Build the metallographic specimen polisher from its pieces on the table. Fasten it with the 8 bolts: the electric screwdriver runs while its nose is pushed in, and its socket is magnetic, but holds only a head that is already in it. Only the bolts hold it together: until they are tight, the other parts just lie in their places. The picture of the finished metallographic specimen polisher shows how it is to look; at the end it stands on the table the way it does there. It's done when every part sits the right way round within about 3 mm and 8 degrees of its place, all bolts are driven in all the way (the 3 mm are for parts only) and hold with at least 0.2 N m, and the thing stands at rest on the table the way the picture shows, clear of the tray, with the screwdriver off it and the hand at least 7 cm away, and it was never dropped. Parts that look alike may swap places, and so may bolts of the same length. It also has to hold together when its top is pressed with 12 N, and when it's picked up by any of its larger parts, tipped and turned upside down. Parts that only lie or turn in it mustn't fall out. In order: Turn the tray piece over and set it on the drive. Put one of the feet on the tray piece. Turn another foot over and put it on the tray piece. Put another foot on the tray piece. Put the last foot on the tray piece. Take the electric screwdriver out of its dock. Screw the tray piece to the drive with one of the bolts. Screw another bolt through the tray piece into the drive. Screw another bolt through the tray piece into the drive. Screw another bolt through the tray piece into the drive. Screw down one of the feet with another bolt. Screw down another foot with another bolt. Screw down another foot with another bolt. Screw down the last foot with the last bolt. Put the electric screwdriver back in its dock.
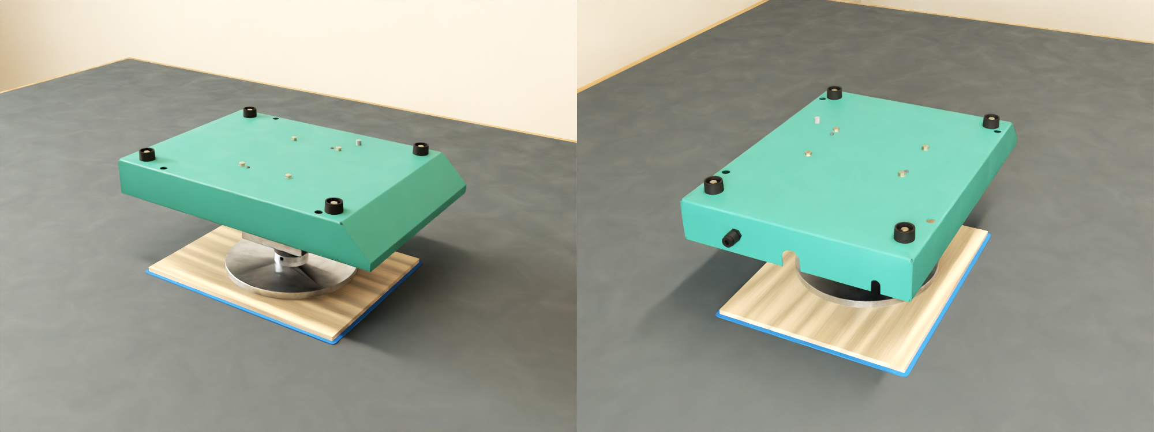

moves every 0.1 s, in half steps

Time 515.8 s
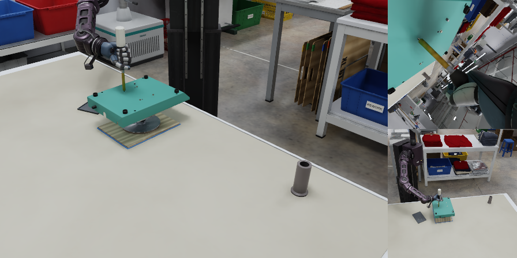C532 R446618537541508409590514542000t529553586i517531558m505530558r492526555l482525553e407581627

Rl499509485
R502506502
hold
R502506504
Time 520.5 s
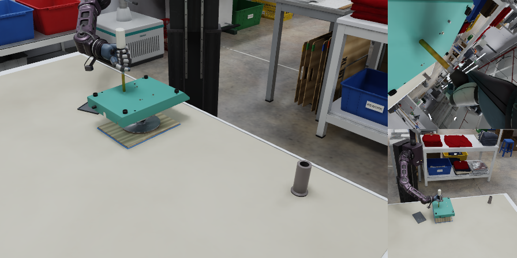C532 R446619537542508409589514542000t529553586i517531558m504530558r492526555l482525553e408583628

R502488504
R502482504
R502476504
hold
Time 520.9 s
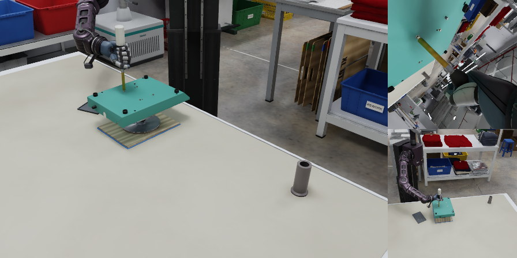C532 R446616537542507409590514542000t529553586i517531558m505529558r493526555l482525553e406582629

hold
hold
hold
hold
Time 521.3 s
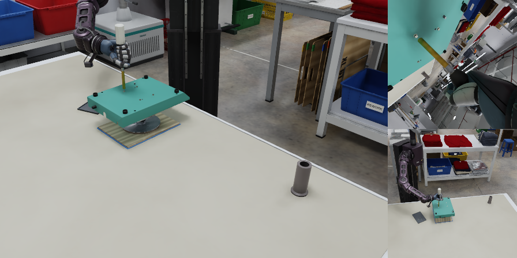C532 R446616537541507409590514542000t529553586i517531558m505529558r493526555l482525553e406582629

Rm500510490
hold
hold
hold
hold
hold
R502496502
hold
hold
hold
hold
hold
Rr498511489
hold
hold
hold
hold
hold
hold
Rr499511489
hold
hold
Rm499510490
hold
hold
Rl499510484
hold
hold
Rm500510490
hold
hold
hold
hold
hold
hold
Rl500510485
hold
hold
hold
hold
hold
hold
Rl499510485
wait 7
R502494502
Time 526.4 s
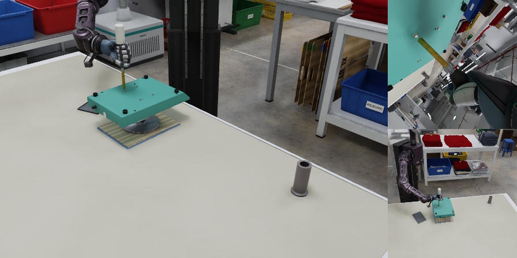C532 R446615537541507409590514542000t529553586i517531558m504530558r492526555l482525553e406582629

R502484502
R502474502500500500500m500510490
R502462502
R502458502
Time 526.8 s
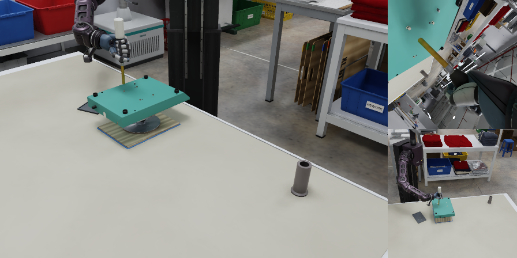C532 R446610537541507409590514542000t529553586i517531558m505530558r492526555l482525553e404580629

R502464504
R502474504
R502484502
hold
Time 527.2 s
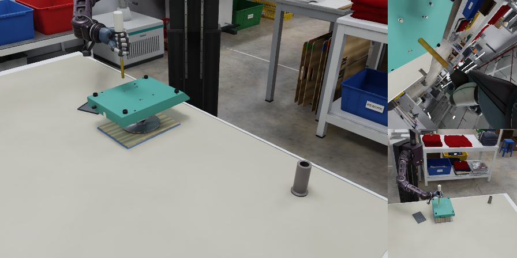C532 R446605537541507409590514542000t529553586i517531558m505530558r492526555l482525553e402577630

hold
R502498504
hold
B502501506
B506505520
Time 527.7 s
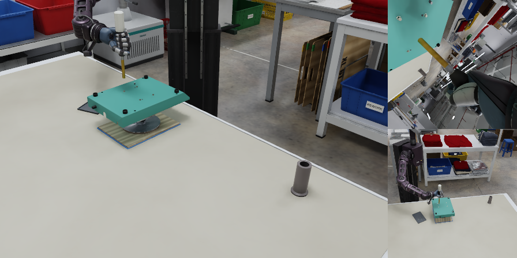C532 R448605537543507410589514543000t529553586i517531558m505530558r492526555l482525553e402577629

B512511538
B517515551
B519517559
Rr499511488 B519517559
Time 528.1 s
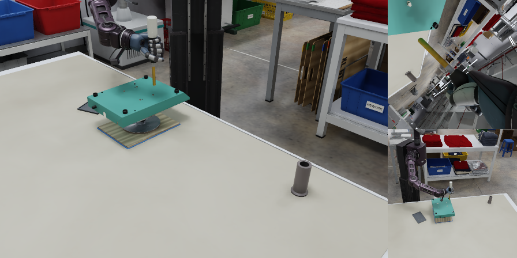C532 R481606522556507418581514557000t529553586i517531558m505530558r492526555l482525553e418577610

B516514552
Rl499510486 B512510538
B506505519
hold
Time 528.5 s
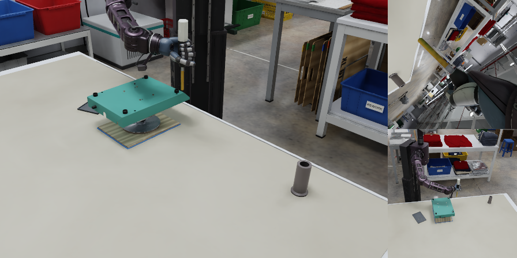C532 R501606517564507423575514564000t529553586i517531558m505530558r493526555l482525553e433577596

hold
hold
hold
Rr499511489
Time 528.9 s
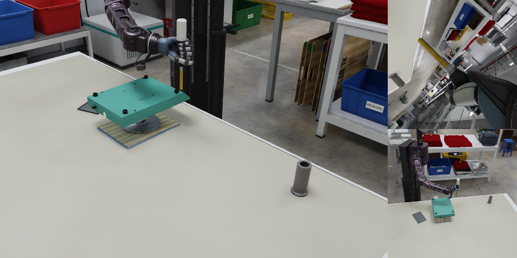C532 R500605518564507423576514564000t529553586i517531558m505530558r493526555l482525553e433577596

hold
hold
hold
hold
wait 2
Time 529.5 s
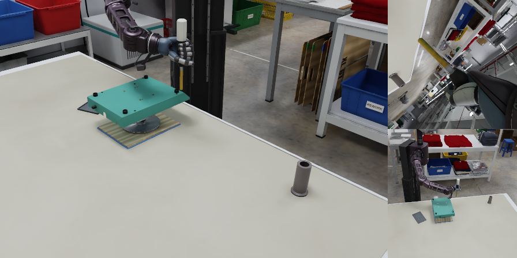C532 R500605518564507423576514564000t529553586i517531558m505530558r493526555l482525553e433577596

R502508504
R502524504e500528500
R500540502e498546500
R500550502e496554498
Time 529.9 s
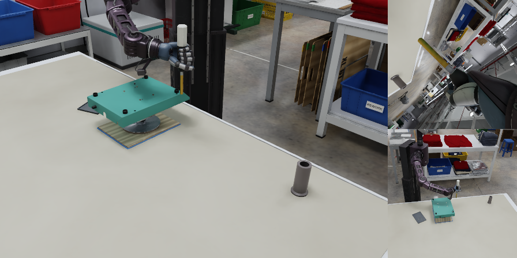C532 R500611518564507423576514564000t529553586i517531558m505530558r493526555l482525553e434582596

R502550502e496554498
R502546504e494552499
R502536504e492542499
R502520504
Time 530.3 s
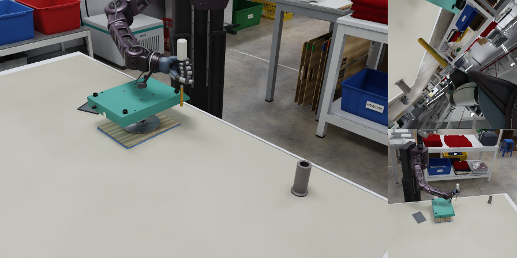C532 R500621518564507423576514564000t529553586i517531558m505530558r493526555l482525553e434593596

Rr498511489l500510485
hold
hold
R500500502
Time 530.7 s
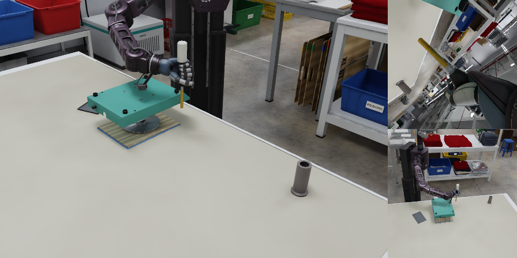C532 R500622518564507423576514564000t529553586i517531558m505530558r492526555l482525553e434594596

hold
Rl499510485
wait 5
Ri501508490
hold
hold
hold
R495492492498506500500r499511488
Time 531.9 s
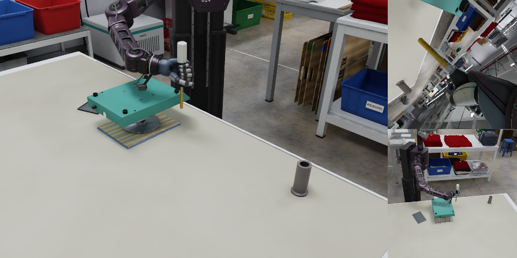C532 R500623517563507423576514564000t529553586i517531558m505530558r492526555l482525553e434594596

R488484477494514499500
R474474458490526497500
R463468443486534495500
R450466436486540495500
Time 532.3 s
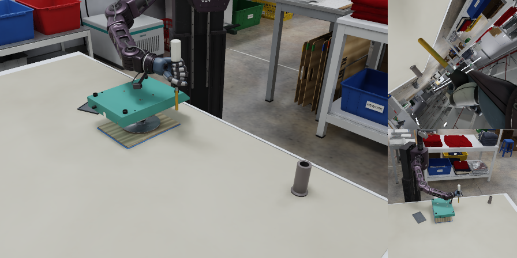C532 R493617507547498412587516546000t529553586i517531558m505530558r492526555l482525553e434594596

R440466437486546495500i501507490
R430466442488548495500
R425466447490548497500
R417472451492548497500r499511489
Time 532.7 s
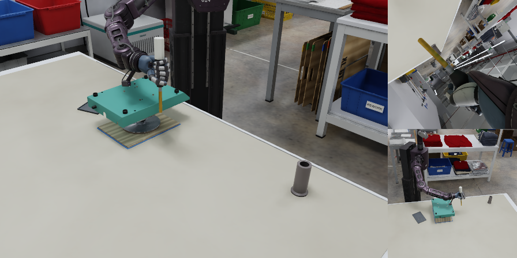C532 R476610493515489402598516513000t529553586i517531558m505530558r492526555l482525553e433596597

R412476458494546497500
R409482466496546498500
R405486472498548498500
R402492481502548498500
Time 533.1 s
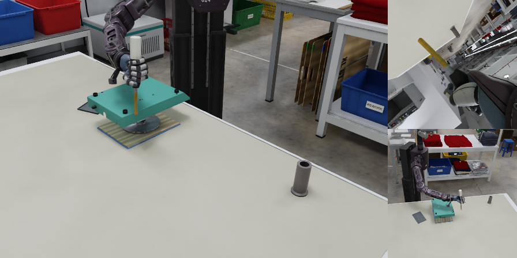C532 R455608486481487403597513479000t529553586i517531558m505530558r493526555l482525553e433598599

R398496487504546498500
R399500495506544497500
R400508501508544497500
R400512507508544497500
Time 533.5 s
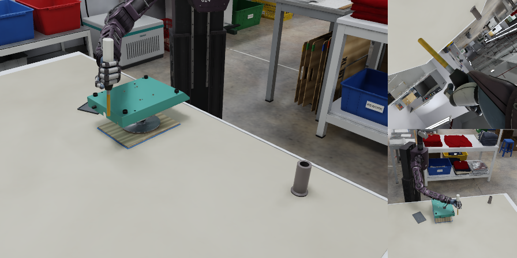C532 R435609485455491411588513454000t529553586i517531558m505530558r493526555l482525553e433600601

R403516515510544497500
R406520523514542495500
R406522529516540495500
R409526534518540494500
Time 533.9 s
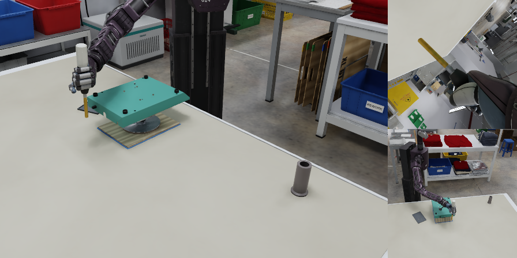C532 R411615490428501431569517429000t529553586i517531558m505530558r493526555l482525553e432602603

R413530540517540492500e495506509
R420534545519538492500
R424540551521536492500
R427540557521534490500
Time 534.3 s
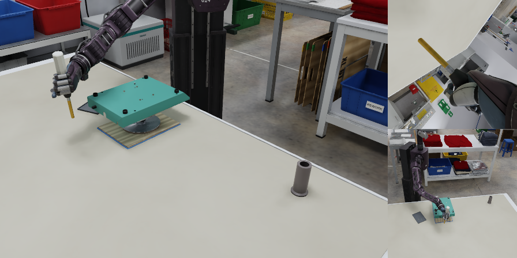C532 R393624500413514453549525416000t529553586i517531558m505530558r493526555l482525553e430603605

R431544560523532488500i500507489r498511489
R437544562525532488500
R444548565525530488500
R450550571525528486500l499510486
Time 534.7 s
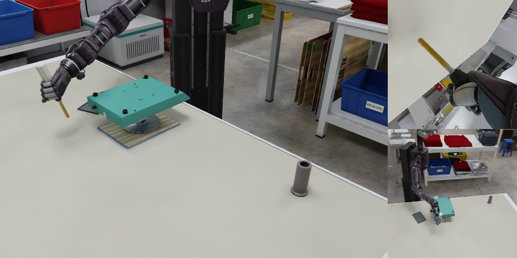C532 R379635514407528477532536413000t529553586i516531558m505530558r492526555l482525553e427602608

R455550576527528484500
R461550580528528481500
R467550579528526479500m499510490
R475550583528524477500
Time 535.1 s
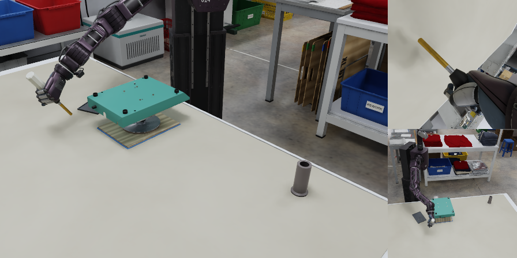C532 R371648531410543503522550416000t529553586i516531558m504530558r492526555l482525553e423601611

R482550584526522478500i501507489r499511489
R486550586528522475500
R492550587528522473500
R500546588528520471500
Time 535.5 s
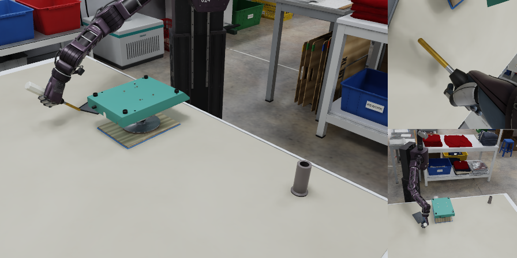C532 R369658548419554523519562424000t529553586i516531558m504530558r492526555l482525553e421602615

R504546590527518469500
R509540579524514472500
R514536567520512474500
R512534545512508483500i501507490l499509485
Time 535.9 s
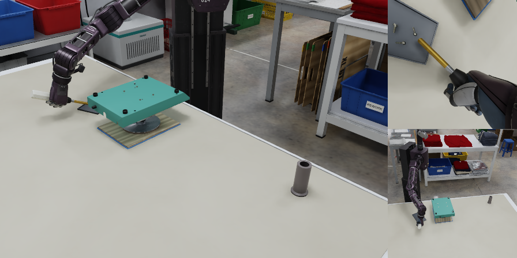C532 R371669567436564543526571434000t529553586i516531558m504530558r492526555l482525553e419603618

R508530519505504493500
R505518506502502498500m500510490
R504506500
hold
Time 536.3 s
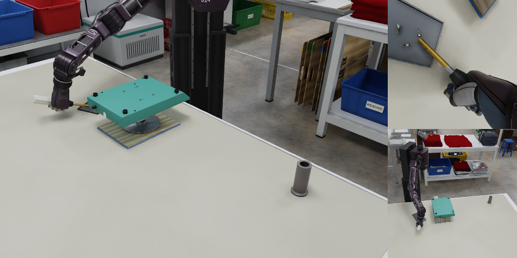C532 R371673568438564545526571435000t529553586i517531558m504530558r492526555l482525553e421604616

R502496502498500500500
hold
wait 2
Rl499510485
R504496502498500498500m500510490
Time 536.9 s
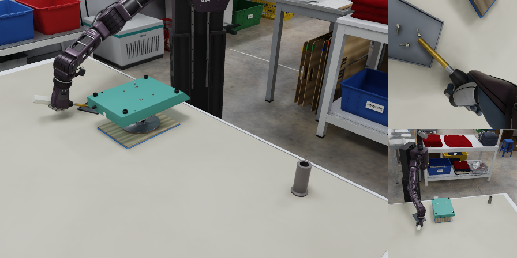C532 R371673568438564545526571435000t529553586i517531558m504530558r492526555l482525553e421604616

hold
hold
R502496502
Rl500510485
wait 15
Rl499510485
Rm501510490
hold
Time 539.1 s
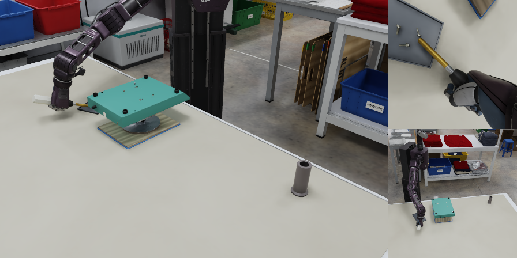C532 R371673568438565544527570434000t529553586i517531558m505530558r492526555l482525553e421604617

R505496508
R507498515
R507500515498500498500m499510490
R509502505
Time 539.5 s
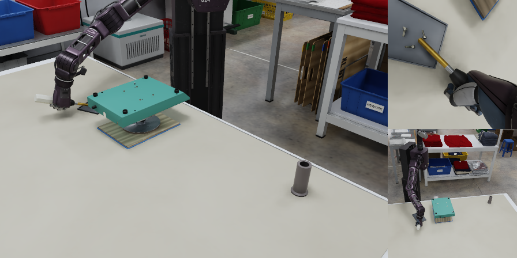C532 R372673570439565544527570434000t529553586i517531558m505530558r492526555l482525553e419604620

R510502495
R511500487
R514496483
R517496486
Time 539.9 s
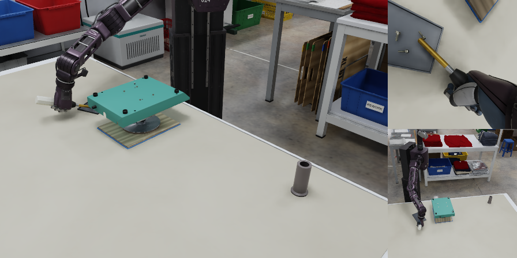C532 R374674567439566544527570434000t529553586i517531558m505530558r492526555l482525553e421605618

R513496489
R505492491
R503492486498492500500
R506494477498482500500
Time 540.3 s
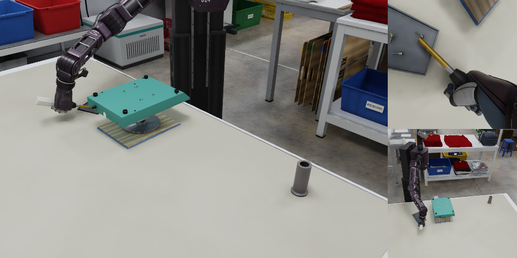C532 R375673564437566541530570435000t529553586i517531558m505530558r492526555l482525553e422605616

R515496468500474500500
R523494464500468500500
R529494461498462500500
R531496463498462500500
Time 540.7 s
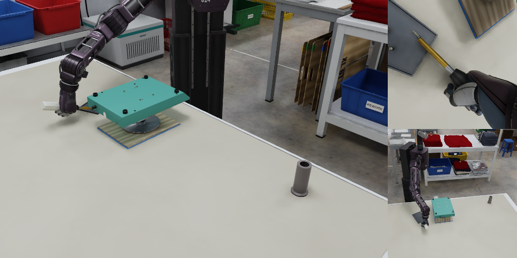C532 R379673555428565525545570444000t529553586i517531558m505530558r492526555l482525553e424605613

R533498467498464500500
R533496469498466500500
R526496480500474498500
hold
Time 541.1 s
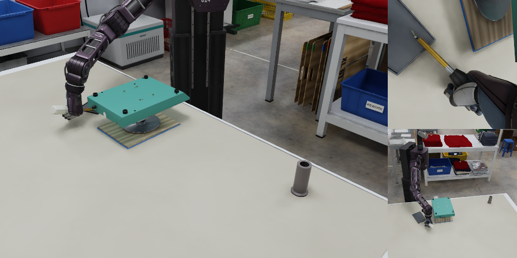C532 R385673549425566508556570455000t529553586i517531558m505530558r492526555l482525553e426606612

hold
hold
hold
hold
hold
hold
Rl499509485
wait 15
Rl500510484
hold
hold
hold
Rl499510485
hold
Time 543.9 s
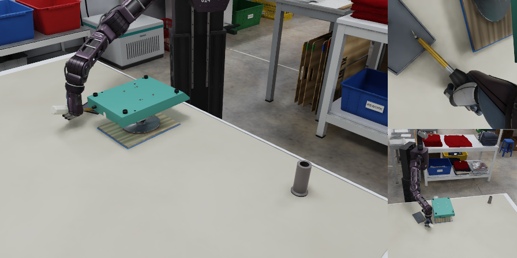C532 R384673549425566509556569455000t529553586i517531558m505530558r492526555l482525553e426606612

R502496504
R497496510500504500500
R491496517500508500500
R488498521500508502500
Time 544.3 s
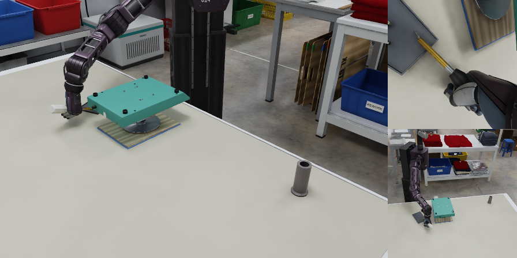C532 R383673551425565512554570453000t529553586i517531558m505530558r492526555l482525553e425606613

R490498521500508502500
R494500519500506500500
R497500512500504500500
R501502506
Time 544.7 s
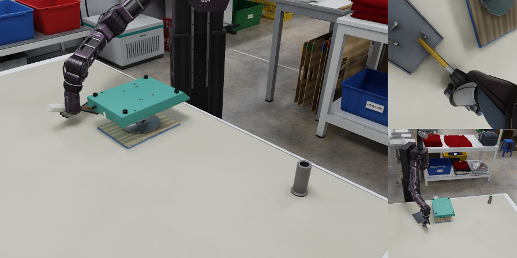C532 R381674554425565515551571451000t529553586i517531558m505530558r492526555l482525553e423606616

R502502502
hold
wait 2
R502498502
hold
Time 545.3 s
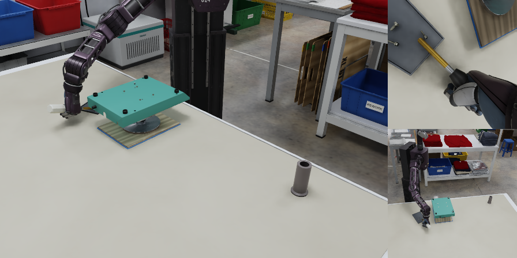C532 R381674554425565515552571452000t529553586i517531558m505529558r492526555l482525553e424606615

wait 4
R504498500
R506498497
R510496497
R512496497
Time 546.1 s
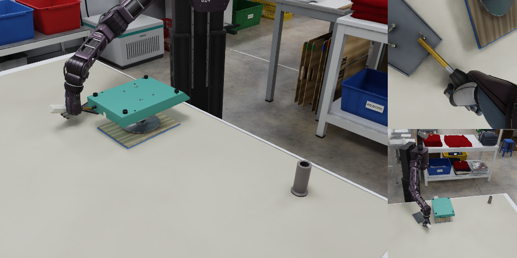C532 R382674554425565515551571451000t529553586i517531558m505530558r492526555l482525553e424606615

R507494493498500500500
R499490486
R506490479498492500500
R528492473498480500500
